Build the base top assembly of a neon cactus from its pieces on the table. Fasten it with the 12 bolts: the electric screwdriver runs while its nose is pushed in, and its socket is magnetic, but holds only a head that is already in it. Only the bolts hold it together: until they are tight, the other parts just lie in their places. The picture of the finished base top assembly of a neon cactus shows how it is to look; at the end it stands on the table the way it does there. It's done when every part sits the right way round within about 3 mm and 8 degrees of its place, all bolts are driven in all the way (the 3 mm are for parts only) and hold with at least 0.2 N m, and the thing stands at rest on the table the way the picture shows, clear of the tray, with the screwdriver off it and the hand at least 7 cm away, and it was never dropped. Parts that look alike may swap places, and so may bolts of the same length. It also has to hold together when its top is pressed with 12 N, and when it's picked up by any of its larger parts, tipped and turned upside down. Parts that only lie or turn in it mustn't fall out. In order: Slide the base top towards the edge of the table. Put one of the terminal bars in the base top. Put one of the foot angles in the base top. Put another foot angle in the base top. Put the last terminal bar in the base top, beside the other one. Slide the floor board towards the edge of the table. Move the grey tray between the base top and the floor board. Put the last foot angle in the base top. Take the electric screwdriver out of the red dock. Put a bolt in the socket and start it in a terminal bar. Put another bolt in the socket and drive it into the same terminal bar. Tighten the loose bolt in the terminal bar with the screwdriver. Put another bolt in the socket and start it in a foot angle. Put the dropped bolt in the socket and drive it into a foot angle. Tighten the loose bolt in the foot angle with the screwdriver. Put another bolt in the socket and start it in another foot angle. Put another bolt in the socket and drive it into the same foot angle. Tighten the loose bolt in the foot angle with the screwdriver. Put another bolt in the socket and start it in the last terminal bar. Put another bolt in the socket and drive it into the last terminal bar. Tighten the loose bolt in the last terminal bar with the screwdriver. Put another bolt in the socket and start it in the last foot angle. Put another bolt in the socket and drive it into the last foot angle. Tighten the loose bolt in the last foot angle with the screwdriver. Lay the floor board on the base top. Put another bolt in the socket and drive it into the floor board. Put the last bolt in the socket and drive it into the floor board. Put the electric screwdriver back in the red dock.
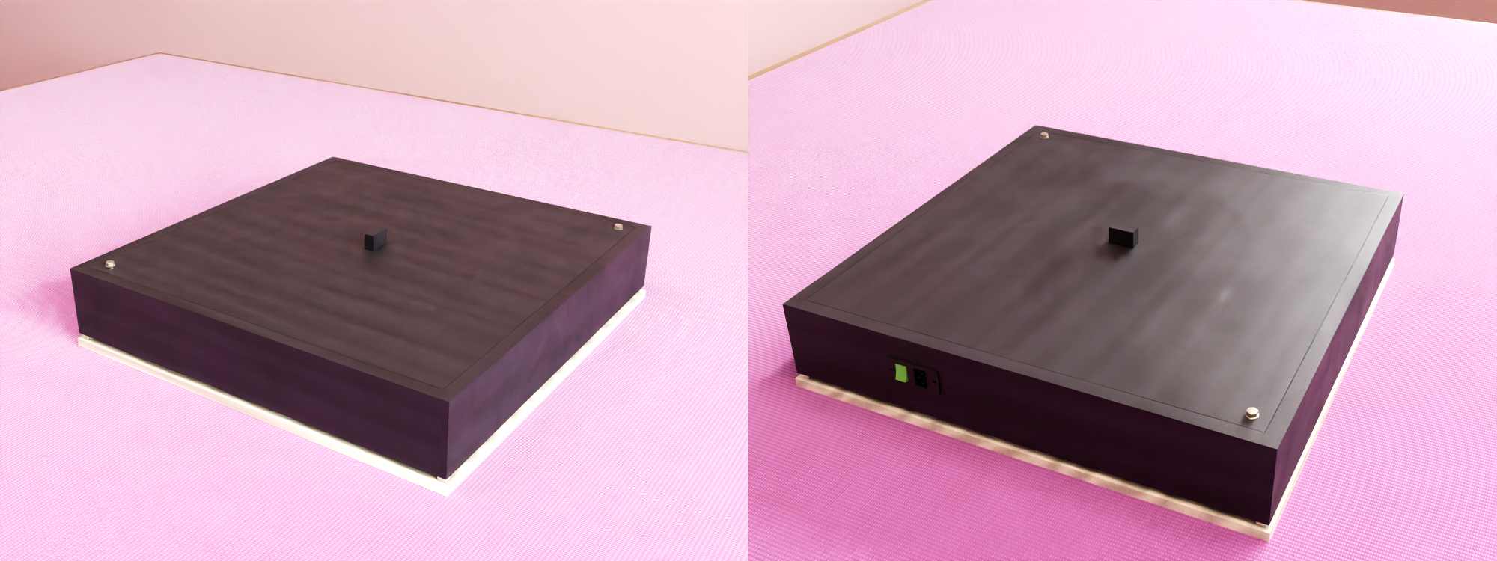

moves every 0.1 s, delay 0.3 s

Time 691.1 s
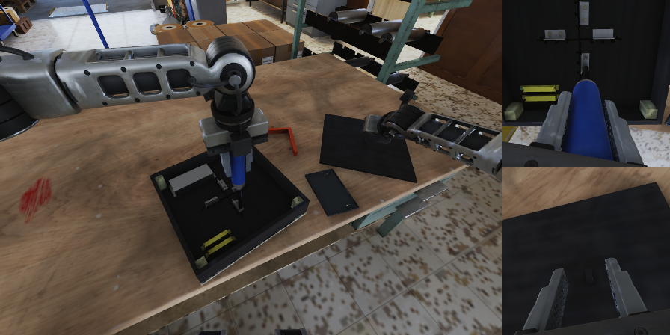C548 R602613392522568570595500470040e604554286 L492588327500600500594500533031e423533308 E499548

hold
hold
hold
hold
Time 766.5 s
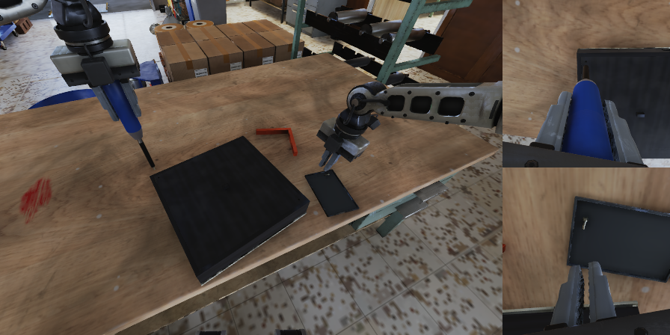C548 R554616354490599501551506414007e594533298 L436566346500600500594500534031e392521290 E499548

R501521501
R500512500
hold
hold
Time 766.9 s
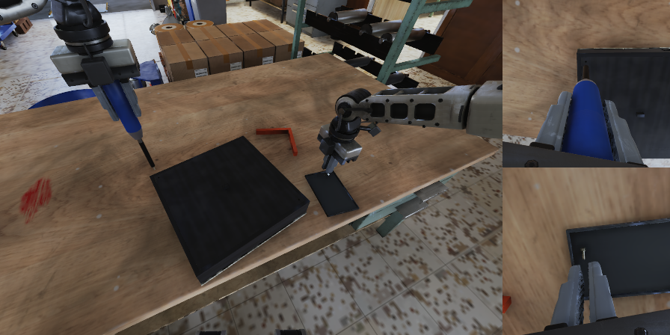C548 R557624356499600500534500406007e589538300 L436566346500600500594500534031e392521290 E499548

hold
R500500500
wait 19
R500501500500501499500 L500501500
R500503500500504499500 L500504500
R499505500500505500500 L500509500
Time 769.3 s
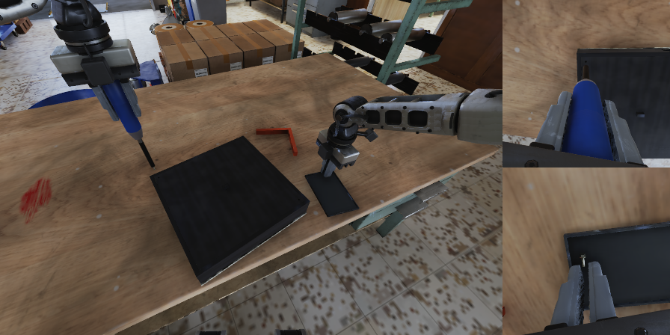C548 R557626357499600500535500406007e589539301 L436566346500600500594500534031e392521290 E499548

R499505500500504500500 L499512500
R500504500500503500500 L499513500
R501502499 L500513501
R501501499 L500510500
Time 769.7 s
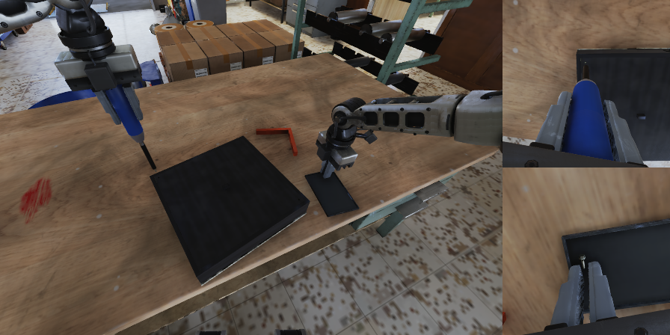C548 R556628357500600500529500404007e588540301 L436570346500600500594500534031e391523290 E499548

R500502499 L500507500
R500503500 L500505499
R500503500 L500504500
R500502500 L500502500
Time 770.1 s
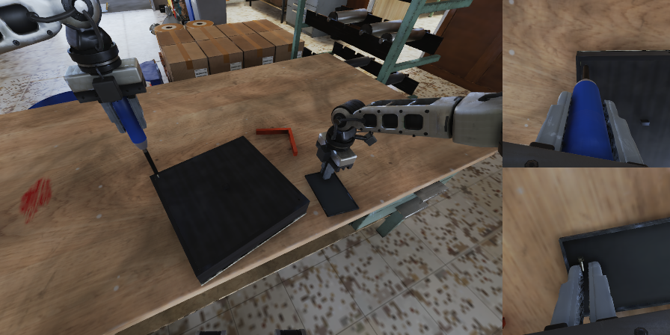C548 R557629356500600500528500404007e588540301 L436574346500600500594500534031e391525290 E499548

hold
hold
R500500500500500500503
R500500500500500500503
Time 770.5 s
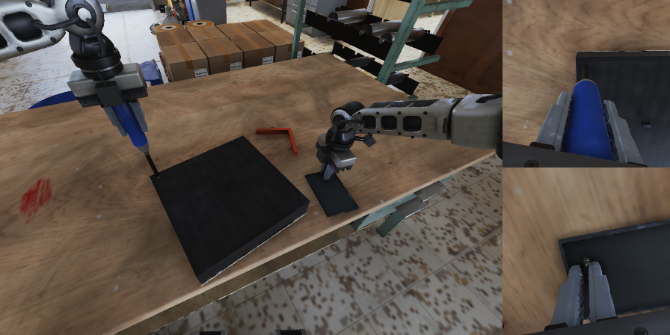C548 R557630356500600500528500404007e588541301 L436576346500600500594500534031e391525290 E499548

R500500500500500500503
R500500500500500500497
hold
hold
hold
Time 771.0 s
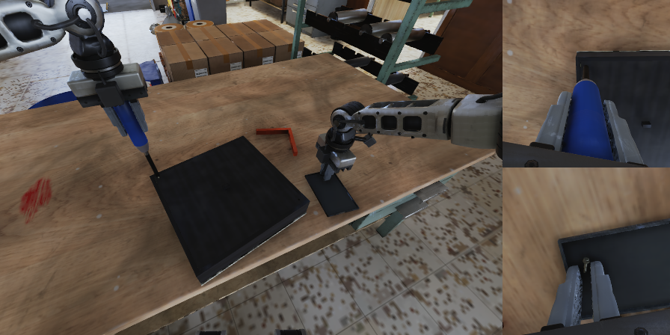C548 R557630356500600500528500404011e588541301 L436576346500600500594500534031e391525289 E499548

hold
hold
hold
hold
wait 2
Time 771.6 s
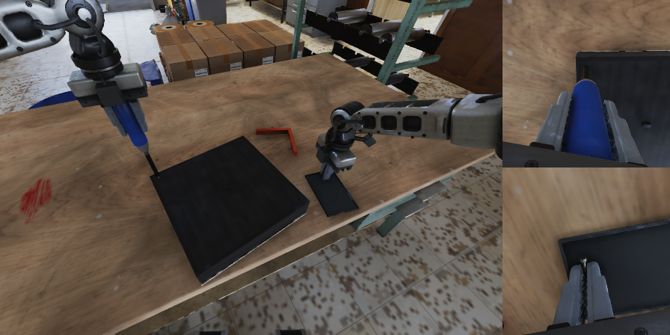C548 R557630356500600500528500404004e588541301 L436576346500600500594500534031e391525289 E499548

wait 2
L500500500
L500502500
L500505500
L500506500
L500507500
L500507500
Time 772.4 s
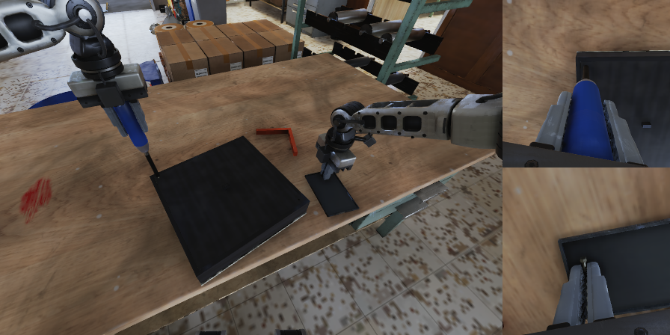C548 R557630356500600500528500404004e588541301 L435576346500600499594500534031e391526290 E499548

hold
L500505500
hold
L500505500
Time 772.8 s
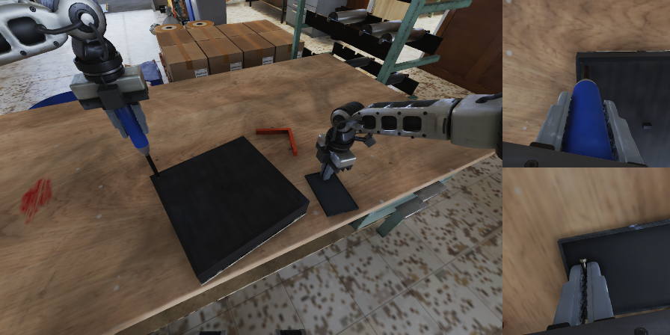C548 R557630356500600500528500404004e588541301 L435577346500600500594500534031e391526290 E499548

L500506500
R502501501
R504501502 L500506500
R505501502 L500506500
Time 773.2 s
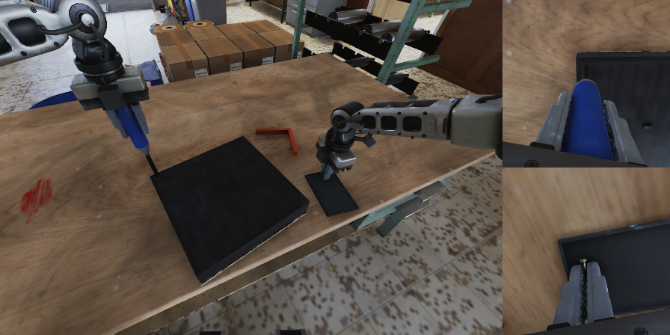C548 R557630356500600500528500404004e588541301 L435577346500600500594500534031e391526290 E499548

R504501501
L500506500
R501501500500500500495
L500506500
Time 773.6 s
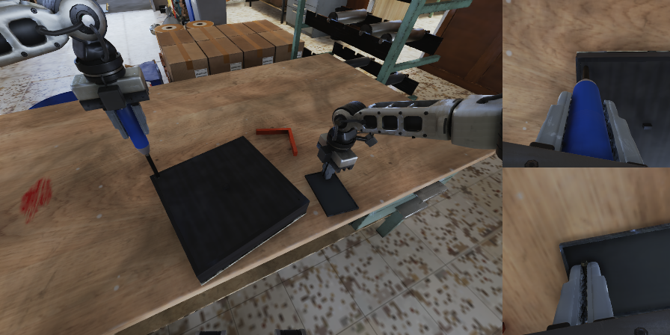C548 R558630357500600500528500404004e588541301 L436577346500600500594500534031e391526290 E499548

R500499500 L500507500
R500493501
R500485501500498501500
R499476501501492504500
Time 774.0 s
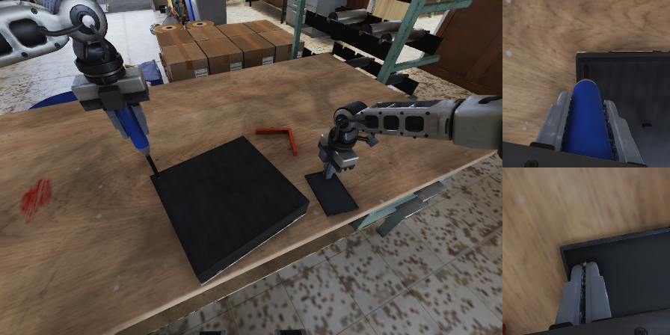C548 R558630357500600500528500404002e588541301 L436577346500600500594500534031e391526290 E499548

R498472501501485508500
R496473501502478512500
R494478499503473514500
R492482497505471515500
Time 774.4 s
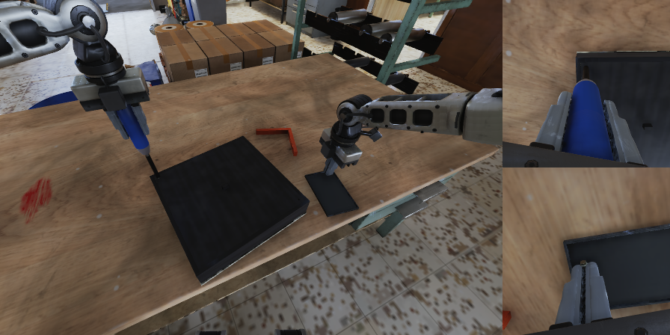C548 R558620357494600501539503408002e593537299 L436578346500600500594500534031e391526290 E499548

R489487495506471515500 L500506500
R485492492508471515500
R481496489510472515500 L500507500
R480497488512472515500
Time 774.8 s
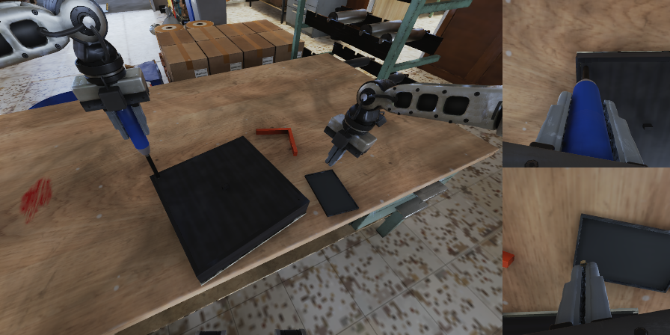C548 R555612356473596501570521431002e600537294 L436578346500600500594500534031e391526290 E499548

R480497488513473516500
R479496488514474516500e509510490
R479496487516475515500
R480496487518475515500
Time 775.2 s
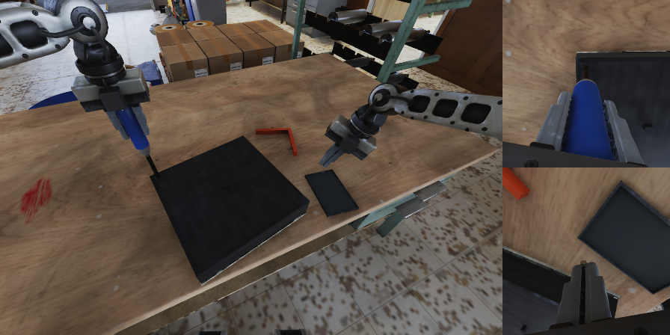C548 R547611351452588501583546470002e604542289 L436578346500600500594500534031e391526290 E499548

R480495487518476516500
R480495488520478516500
R480495488521479515500
R481495487522480515500
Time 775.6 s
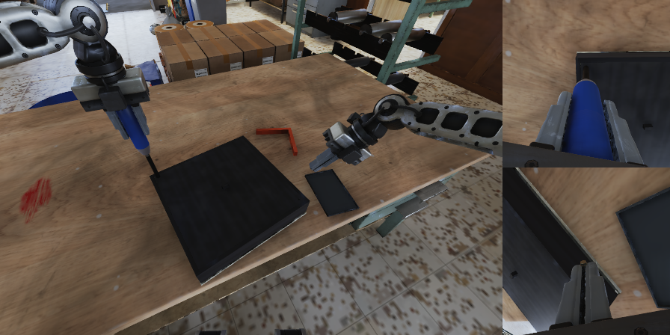C548 R538608345433574501574566513002e608547284 L436578346500600500594500534031e391526290 E499548

R481494488524482516500 L500506500
R481494488525483516500
R481495487526484515500
R481495487526486515500
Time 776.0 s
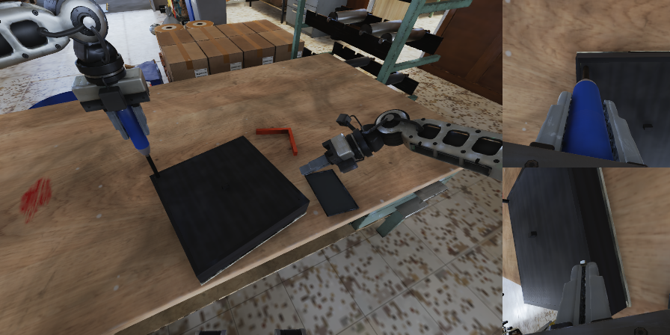C548 R530606341420560501552569550002e609554279 L436578346500600500594500534031e391526290 E499548

R481495487527487516500 L500507500
R481495488528489516500
R482495488528491516500
R482495488528492515500
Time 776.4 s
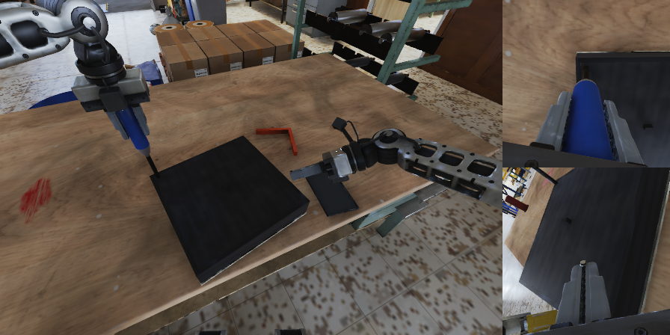C548 R522604335408540501524552582002e608563275 L436578346500600500594500534031e391526290 E499548

R484495489526494514500
R488496491520496511500
R492498494513497507500
R496499498506499503500
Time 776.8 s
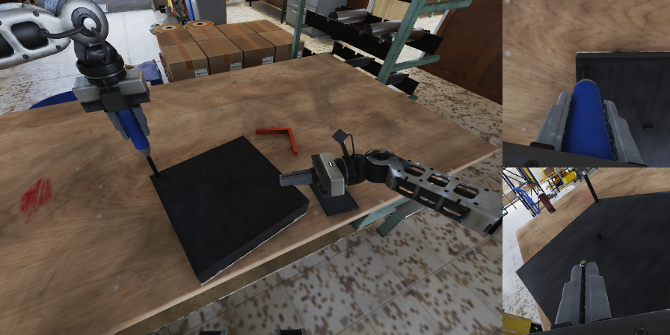C548 R514601330401516501503512599002e604573270 L436578346500600500594500534031e391526290 E499548

R499500500
hold
hold
hold
